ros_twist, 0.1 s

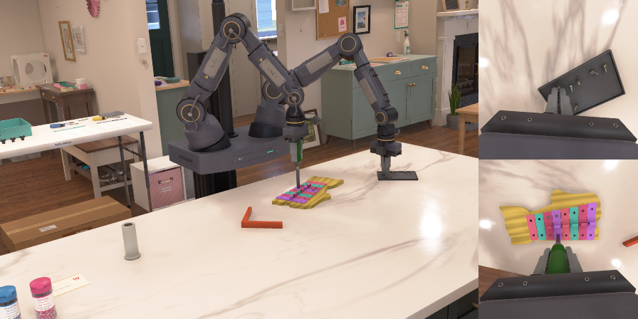R 355 51 900, 0 0 -100, 35 -93 0, 29. L 439 431 775, 0 0 -100, 99 17 0, 3. Base. Camera 1759 -1112 1434, -80 52 -28, 56 83 -7

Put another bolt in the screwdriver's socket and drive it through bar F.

right_twist: {linear: {x: -0.002, y: -0.002, z: 0.010}, angular: {x: 0.00, y: 0.00, z: 0.00}}
right_gripper: {position: 0.000}
left_twist: {linear: {x: 0.000, y: 0.000, z: 0.000}, angular: {x: 0.00, y: 0.00, z: 0.00}}
left_gripper: {position: 0.000}
cmd_vel: {linear: {x: 0.000, y: 0.000}, angular: {z: 0.00}}
